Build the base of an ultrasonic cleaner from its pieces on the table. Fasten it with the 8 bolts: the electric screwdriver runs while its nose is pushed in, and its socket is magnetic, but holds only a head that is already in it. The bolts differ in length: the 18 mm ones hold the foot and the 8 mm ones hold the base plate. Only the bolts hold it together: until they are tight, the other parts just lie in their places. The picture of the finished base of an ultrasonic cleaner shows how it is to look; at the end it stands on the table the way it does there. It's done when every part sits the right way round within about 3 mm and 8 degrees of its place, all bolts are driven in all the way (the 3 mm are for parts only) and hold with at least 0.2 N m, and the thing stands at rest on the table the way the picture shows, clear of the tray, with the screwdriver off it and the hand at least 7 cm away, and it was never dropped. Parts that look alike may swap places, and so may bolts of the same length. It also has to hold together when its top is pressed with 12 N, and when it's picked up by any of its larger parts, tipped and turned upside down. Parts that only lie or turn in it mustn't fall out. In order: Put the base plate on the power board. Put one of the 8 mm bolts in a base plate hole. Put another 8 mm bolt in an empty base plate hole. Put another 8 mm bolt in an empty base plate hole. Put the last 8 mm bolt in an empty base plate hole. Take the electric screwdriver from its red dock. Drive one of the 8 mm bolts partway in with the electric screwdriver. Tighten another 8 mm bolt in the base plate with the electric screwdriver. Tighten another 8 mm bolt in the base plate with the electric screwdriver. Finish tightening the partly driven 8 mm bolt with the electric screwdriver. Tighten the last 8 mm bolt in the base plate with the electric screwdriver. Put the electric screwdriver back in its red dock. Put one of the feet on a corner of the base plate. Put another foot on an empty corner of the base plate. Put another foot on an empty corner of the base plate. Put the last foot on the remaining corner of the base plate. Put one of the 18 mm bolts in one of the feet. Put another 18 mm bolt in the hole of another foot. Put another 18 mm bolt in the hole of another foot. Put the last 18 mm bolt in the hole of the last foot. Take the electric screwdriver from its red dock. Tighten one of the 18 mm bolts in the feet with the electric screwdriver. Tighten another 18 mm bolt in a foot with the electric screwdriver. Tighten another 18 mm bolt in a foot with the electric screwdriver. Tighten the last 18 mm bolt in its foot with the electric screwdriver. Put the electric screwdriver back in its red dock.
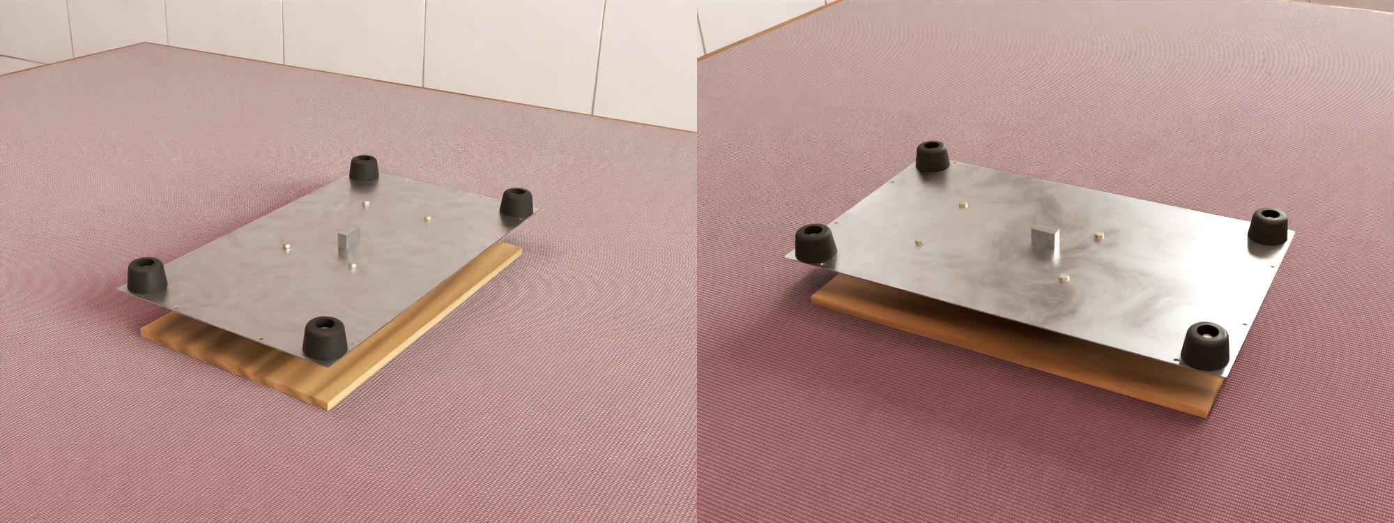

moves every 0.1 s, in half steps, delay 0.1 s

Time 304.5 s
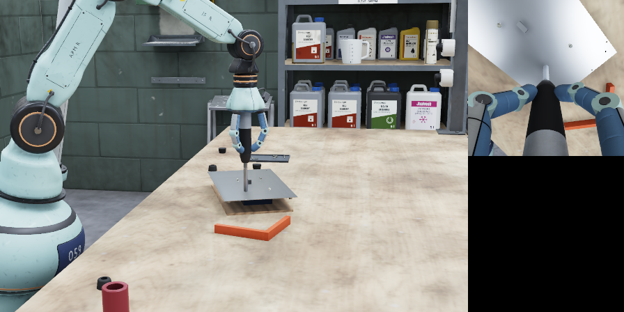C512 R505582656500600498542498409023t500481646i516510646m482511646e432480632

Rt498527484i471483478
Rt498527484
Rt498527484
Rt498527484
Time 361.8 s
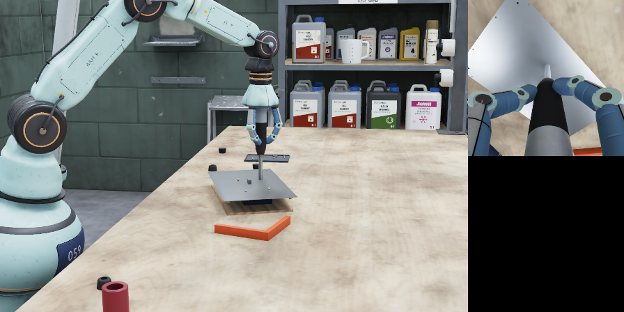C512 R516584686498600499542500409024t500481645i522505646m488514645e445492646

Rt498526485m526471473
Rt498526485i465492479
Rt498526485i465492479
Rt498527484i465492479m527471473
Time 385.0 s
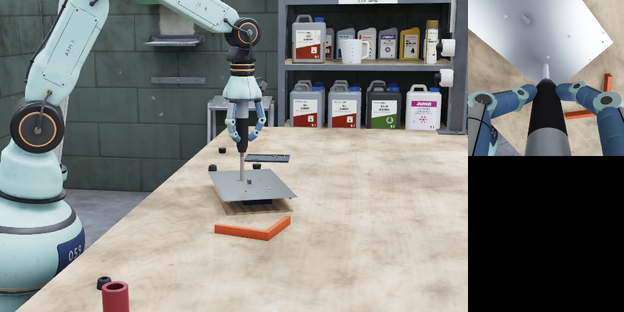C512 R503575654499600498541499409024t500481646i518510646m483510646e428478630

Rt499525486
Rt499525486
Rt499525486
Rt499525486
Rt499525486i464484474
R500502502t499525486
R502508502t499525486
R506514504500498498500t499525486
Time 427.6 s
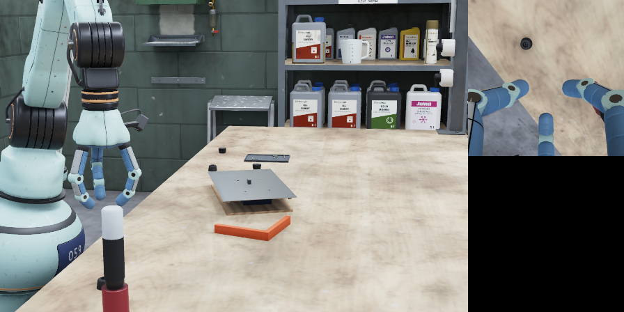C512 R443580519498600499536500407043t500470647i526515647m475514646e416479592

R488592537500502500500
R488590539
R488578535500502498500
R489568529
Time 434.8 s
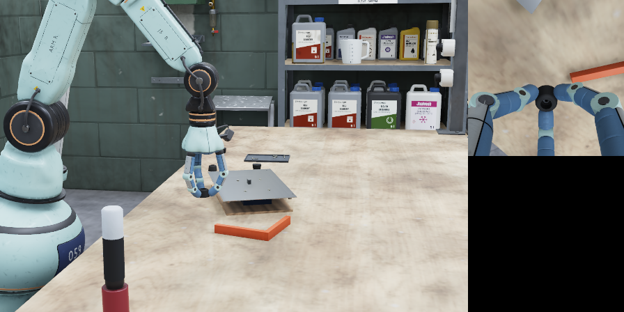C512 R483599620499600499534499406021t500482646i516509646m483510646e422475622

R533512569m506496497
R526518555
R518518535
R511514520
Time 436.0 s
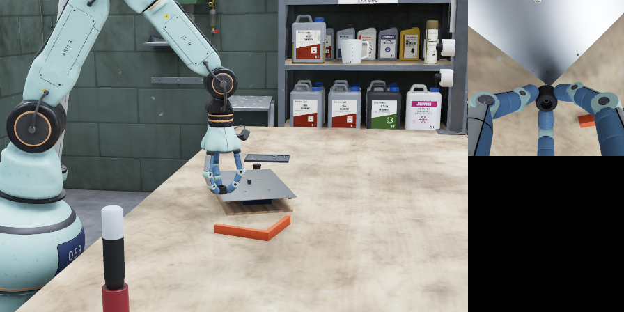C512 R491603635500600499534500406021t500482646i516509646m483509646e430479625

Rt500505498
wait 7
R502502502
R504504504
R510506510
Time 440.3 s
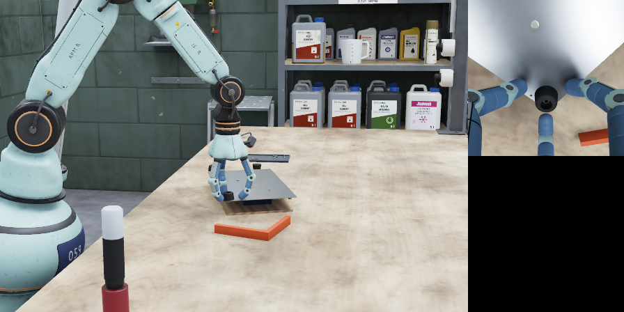C512 R495608639500600500534500406042t500470646i526515646m476514646e436482627

Rt500504499i495497499m504498499
R500498500t500497501i504503502m495503502
R500492500
R500484502
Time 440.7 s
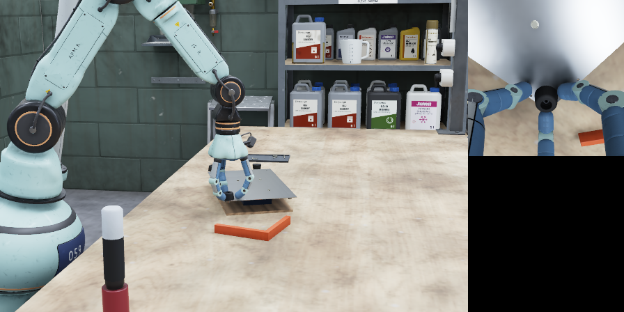C512 R495608639500600499534500406036t500472646i522513645m478512645e436482627

R500474502
R500468500
R500466498i501500500
R500470500
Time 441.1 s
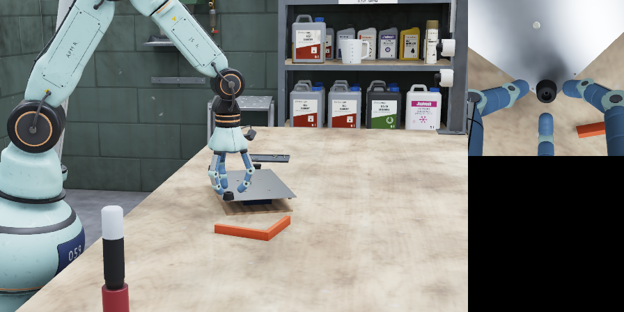C512 R495602639500600499534500406043t500470646i525515647m475514647e432480626

R498478500
R500488500
hold
hold
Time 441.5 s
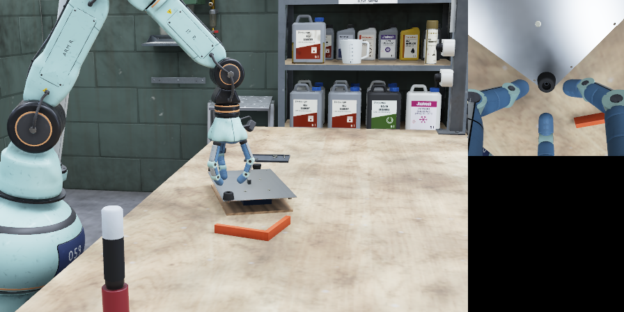C512 R495598639500600499534500406043t500470646i526515647m475515647e430479626

hold
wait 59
B500502500
B500504500
R500500500 B500508500
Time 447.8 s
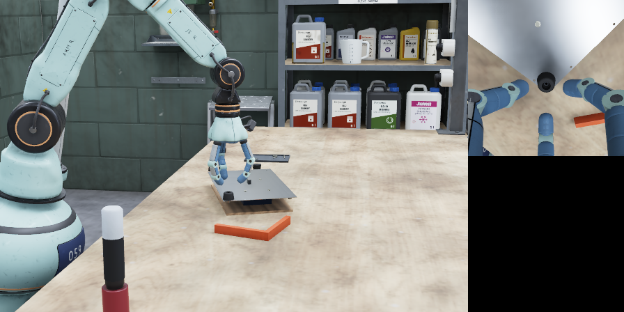C512 R495598639500600499534500406043t500470646i526515647m475515647e430479627

B500511500
B500513500
B500516500
B500519500
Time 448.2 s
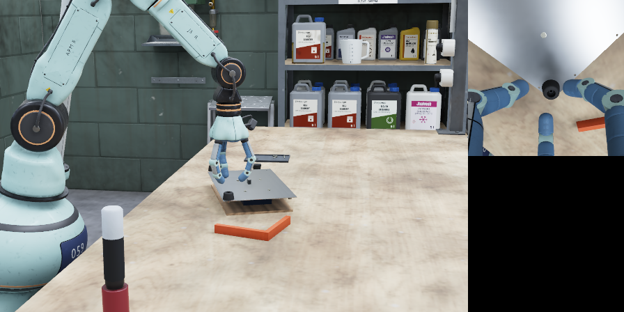C512 R496598644500600499534500406043t500470646i526515647m475515647e431479633

R500500502 B500521500
B500524500
B500526500
B500528500
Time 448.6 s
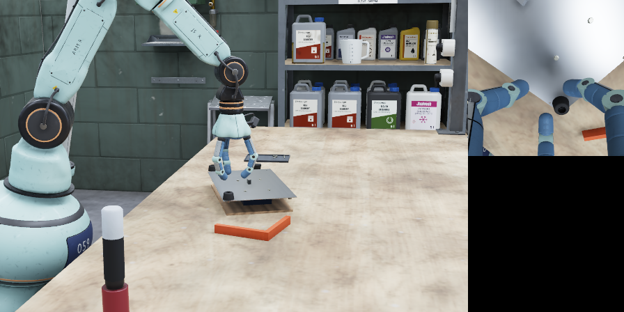C512 R497598654500600499534500406043t500470646i526515647m475515647e433479643

B500530500
B500532500
B500534500
B500536500
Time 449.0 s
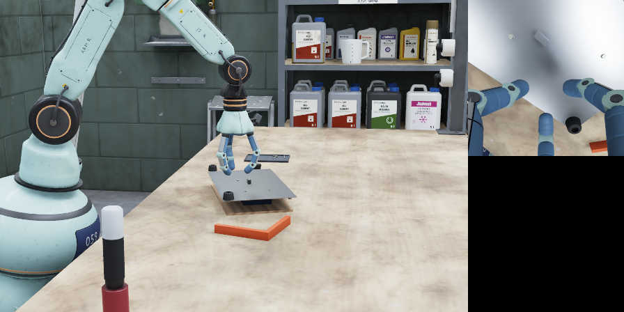C512 R500598667500600499534500406043t500470646i526515647m475515647e435479656

B500537500
B500538500
B500538500
B500539500
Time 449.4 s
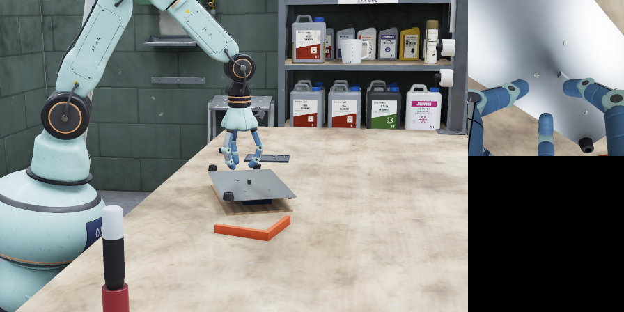C512 R503598683500600499534500406043t500470646i526515647m475515647e438479673

B500539500
B500540500
B500539500
B500539500
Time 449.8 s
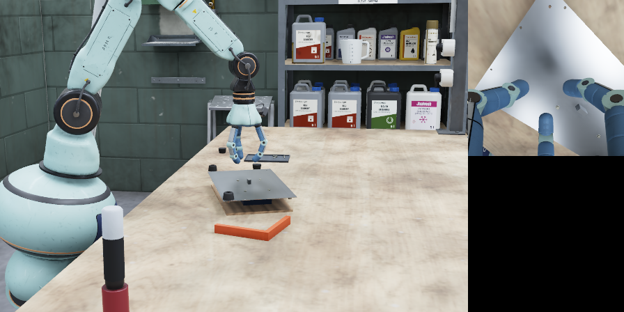C512 R506598700500600499534500406043t500470646i526515647m475515647e441479690

B500538500
B500537500
B500537500
B500536500
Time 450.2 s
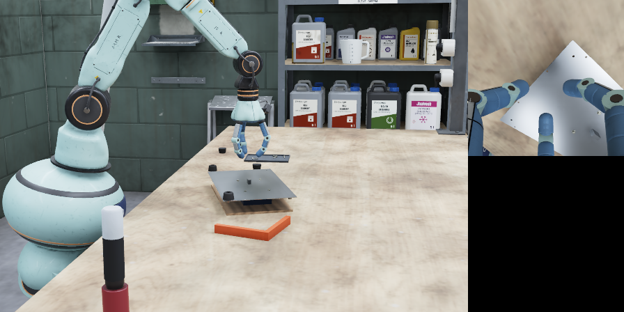C512 R509598716500600499534500406043t500470646i526515647m475515647e444479706

B500534500
B500533500
B500530500
B500528500
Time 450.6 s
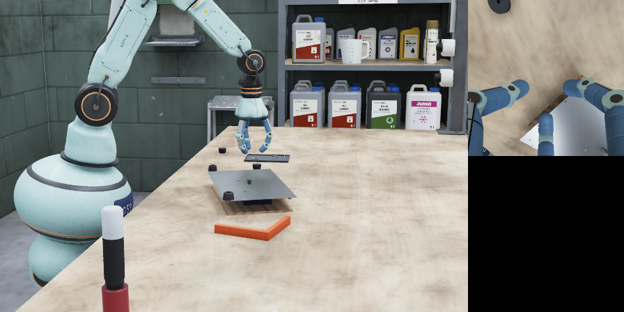C512 R511598731500600499534499406043t500470646i526515647m475515647e447479720

B500526500
B500524500
B500522500
B500520500
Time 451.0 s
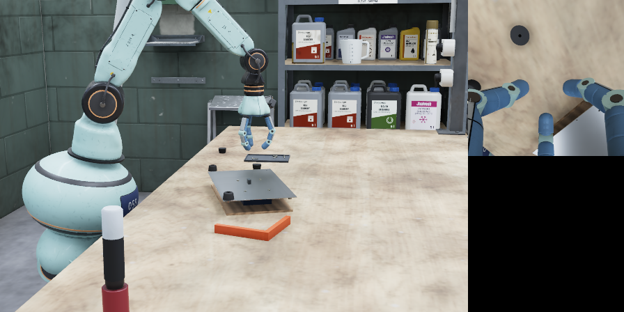C512 R514598743500600499534499406043t500470646i526515647m475515647e449479731

B500516500
B500513500
B500510500
B500508500
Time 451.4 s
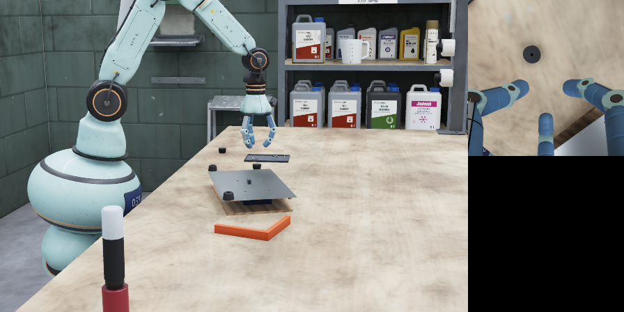C512 R515598749500600499534499406043t500470646i526515647m475515647e450479737

B500505500
hold
hold
hold
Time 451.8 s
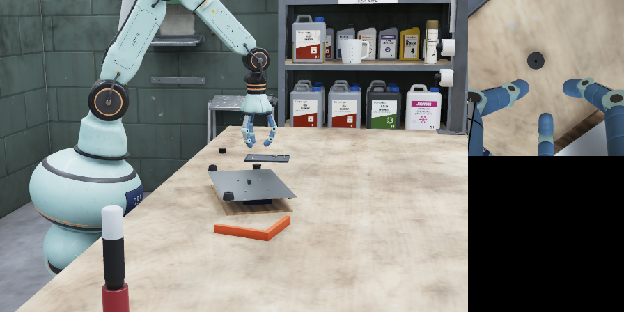C512 R515598751500600499534499406043t500470646i526515647m475515647e450479738

hold
hold
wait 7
R500504502
R502514508
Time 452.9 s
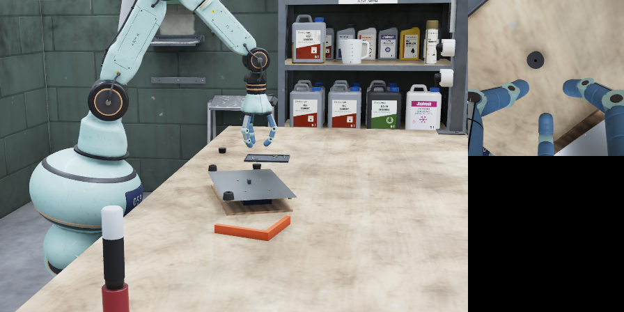C512 R515598751500600499534500406043t500470646i526515647m475515647e450479738

R505528516
R507542524
R507542526
R505536520
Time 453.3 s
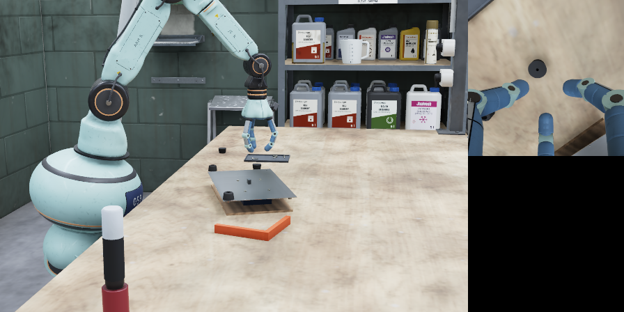C512 R516605754499600499534500406043t500470646i526515647m475515647e456482740

R503522512
R502510506
hold
hold
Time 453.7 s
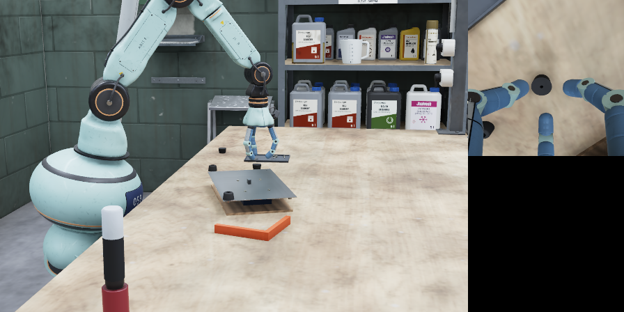C512 R517609757500600499534500406043t500470646i526515647m475515647e459484741

hold
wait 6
R498500502t500509500i492495500m508495500
R496500508t500511500i490494500m511494500
R493502516t500512500i489494500m511494500
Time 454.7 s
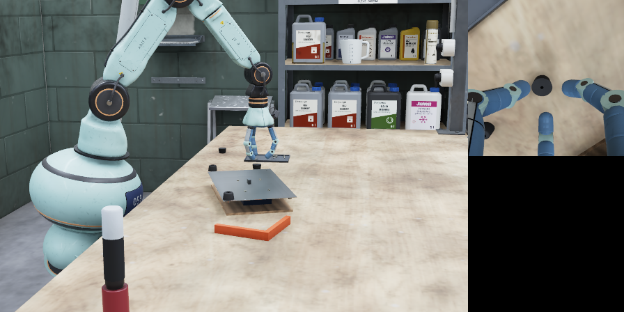C512 R516609758500600499534500406031t500477647i521512647m480512647e458484741

R489504527m506497499
R485508533t500510496i487492493m513492493
R485518531t500520489i475485483m525485483
R489526523t500527483i468481473m533481473
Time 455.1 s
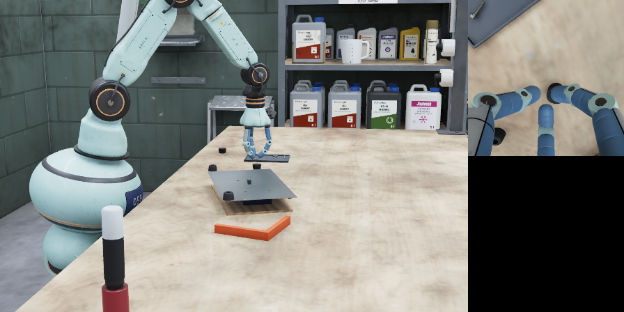C512 R514611764500600499534499406000t500490643i506503641m494503641e459484744

R495528512t500520487i476486480m525486479
R498526502t500518489i477488482m523488481
R500520498t500517489i478489483m522489482
R500512496t500516490i479490484m521489484
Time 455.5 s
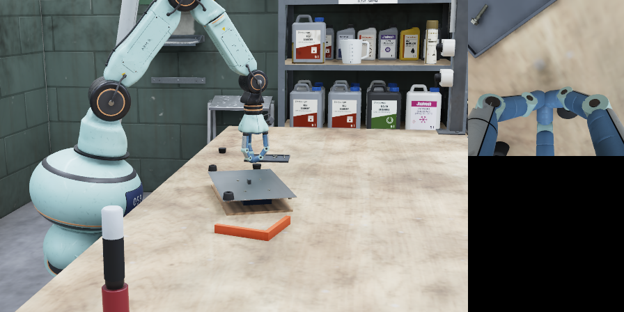C512 R513617765500600499534500406000t500492642i505502641m495501641e462486745

R502504494t500515491i481490486m520490485
R504500490t500514492i482491487m519491486
R505496488t500513492i483491488m518491487
R505494488t500512493i484492489m517492489
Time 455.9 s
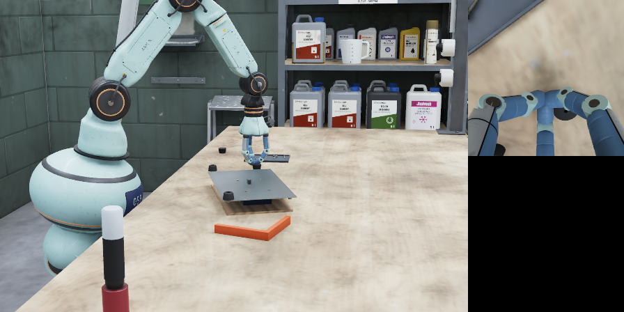C512 R514617763500600500534500406000t500492643i506502642m495502642e462487744

R506492490t500511494i485493490m515492490
R506490490t500510495i486493491m514493491
R504490490t500510495i487494492m513493491
R503492488t500509495i488495493m512494492
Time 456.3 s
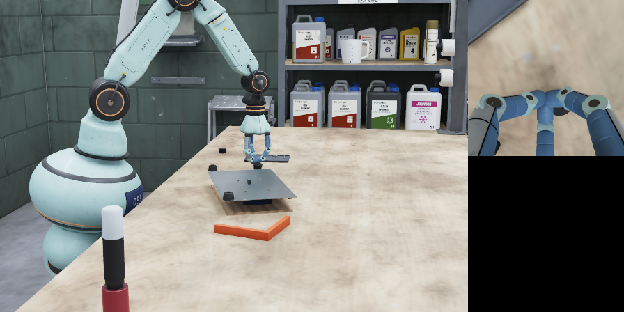C512 R515615761500600500534500406000t500492643i506502642m495502642e461486743

R504494490t500507496i490495494m511495494
R506496490t500506497i491496495m509496495
R504496490t500505497i493497496m508496496
R504498490t500495503i505504504m494504504
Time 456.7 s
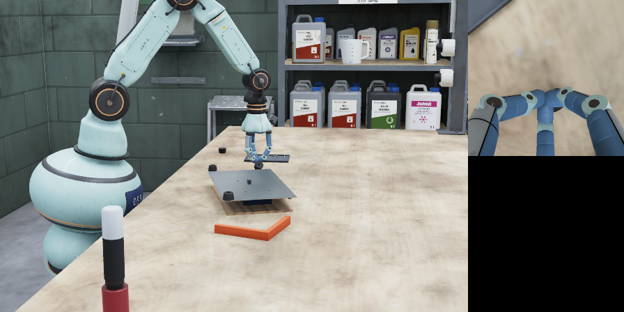C512 R516614759500600500534500406000t500491644i506502643m494502643e461485742

R504502490
R504504490
R504506492
R502510494
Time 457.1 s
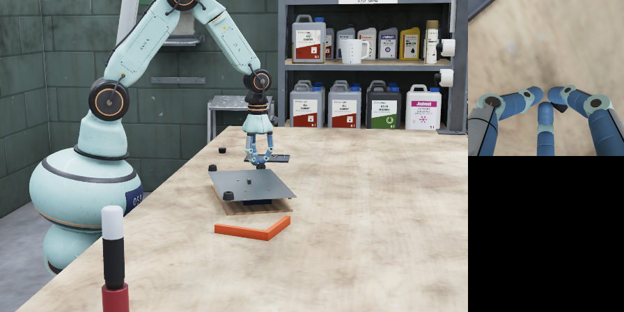C512 R516615756500600500534500406009t500487647i511506646m489506647e462486742

R502512494
R502510492
R502508492
R502504492
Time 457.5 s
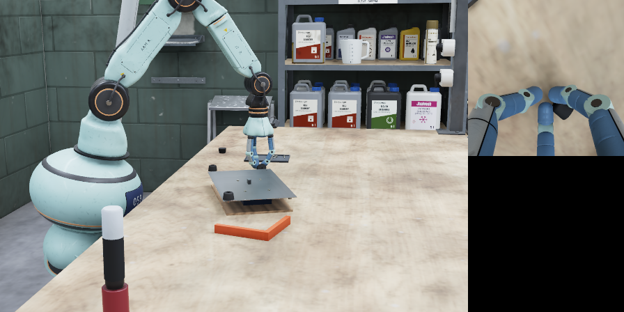C512 R517617755500600500534500406009t500487647i511506646m489506647e463487741

R502498492
R502494492
R504492492
R504492492
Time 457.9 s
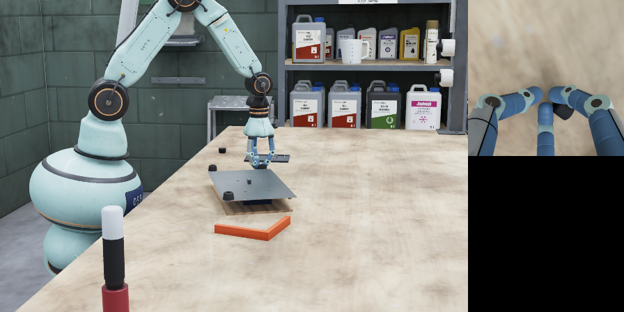C512 R517616753500600500534500406009t500487647i511506646m489506647e463487740

R504494490
R503494488
R503494488
R506496490
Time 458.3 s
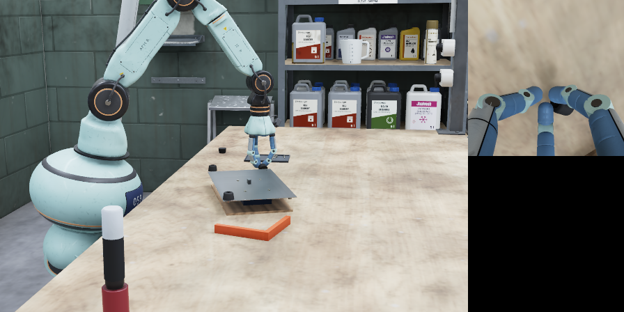C512 R518614750500600500534500406009t500487647i511506646m489506647e462486739

R506496490
R504496490t500491500i509505500m492505500
R502494494t500483500i515509500m485509500
R502490494
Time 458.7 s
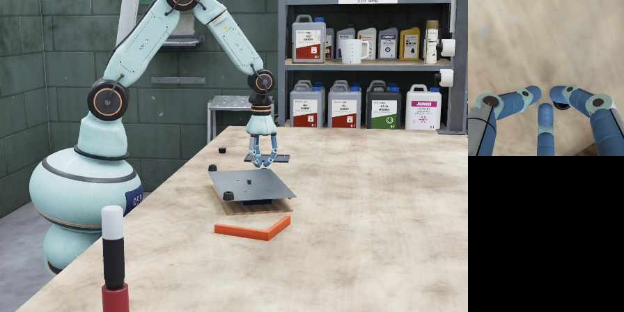C512 R519613749500600500534500406024t500479647i517509646m483509647e462486739

R503484488
R507482482
R509484478
R507488480
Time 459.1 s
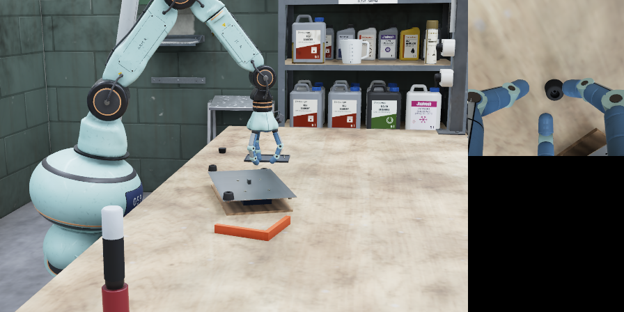C512 R520610745500600500534500406044t500470647i526515646m474515647e460485737

R505494484
R506498490
R504500494
hold
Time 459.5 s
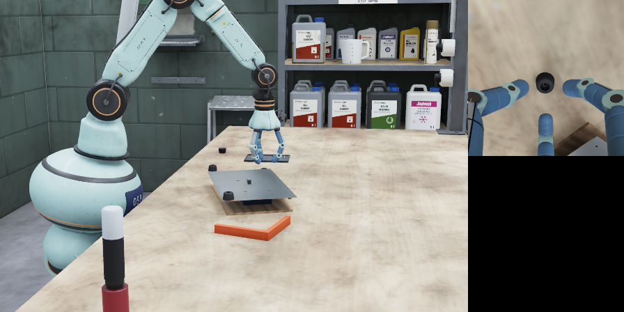C512 R521609742500600500534500406044t500470647i526515646m474515647e460485736

hold
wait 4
R500502500
R498512502
R498524504
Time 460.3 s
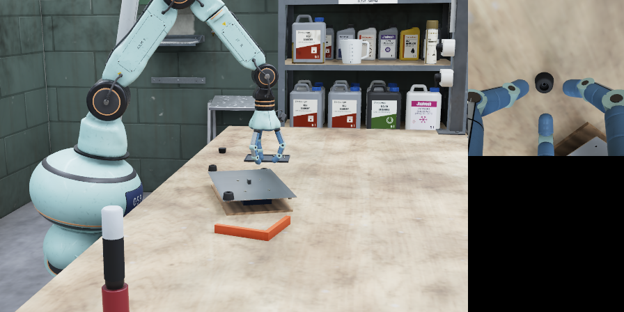C512 R521610743500600499534500406044t500470647i526515646m474515647e461485736

R498534504
R500536504
R500528502
R500516500
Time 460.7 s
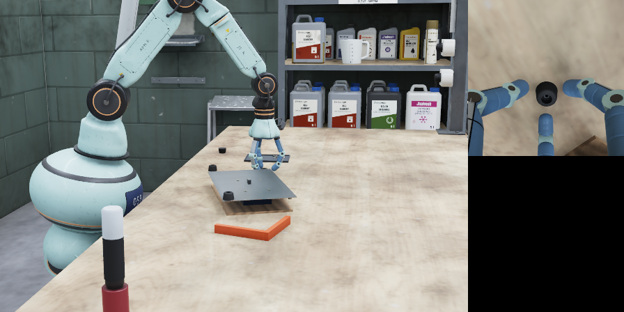C512 R521617743499600499534500406044t500470647i526515646m474515647e465488737

R500504500500500498500
hold
hold
Rt500505500i496498500m505498500
